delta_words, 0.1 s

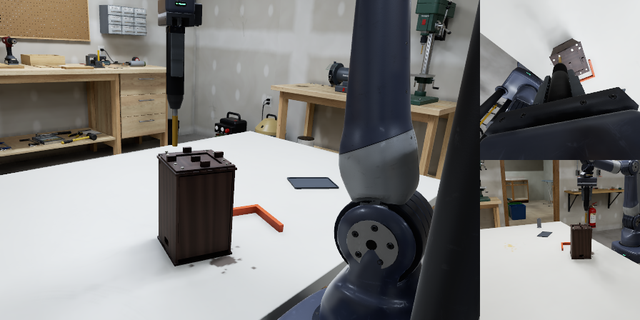R -115 53 731, 0 100 0, -31 0 95, 33. Base. Camera 436, 2 29 96, 100 -6 0

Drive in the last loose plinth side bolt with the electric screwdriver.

R left 15 up 4 away 23 cw 1 close 33 B500500500
